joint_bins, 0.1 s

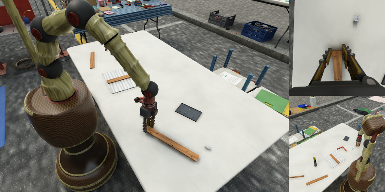R joints 50 19 40 84 -4 38 21, 390 -438 32, -4 -1 -100, 92 38 -4, 37. Torso joints 152. Base. Camera 72 -932 814, 38 63 -68, 85 -52 -1

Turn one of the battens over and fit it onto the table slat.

129 128 123 126 135 141 127 62 128 128 128 128
